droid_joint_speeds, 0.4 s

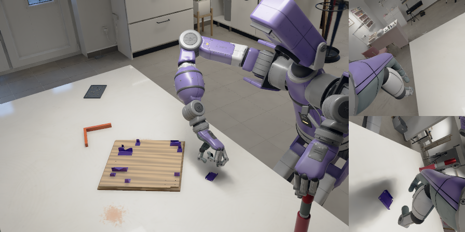R joints 147 52 -146 122 -34 19 63, 419 -109 65, 41 23 -89, -47 88 1, 25, tips 16 19 106, 17 75 107, 7 44 74, -10 40 66. L joints 150 78 -90 120 79 -90 55, 471 331 319, 0 0 -100, -97 -25 0, 5, tips 15 -32 124, 15 -62 125, 7 -44 74, -10 -41 66. Torso joints 354. Base. Camera 1066 720 983, -43 -72 -55, -84 55 -6

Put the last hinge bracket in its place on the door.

[-0.25, -0.33, 0.32, -0.50, -0.06, 0.75, 0.92, 0.74, 0.000, 0.000, 0.000, 0.000, 0.000, 0.000, 0.000, 0.000, 0.000, 0.000, 0.000, 0.000, -0.03, 0.00, 0.03, 0.01, -0.01, 0.00, 0.00, 0.94, 0.000, 0.000, 0.000, 0.000, 0.000, 0.000, 0.000, 0.000, 0.000, 0.000, 0.000, 0.000, 0.002, 0.000, 0.000, 0.000]
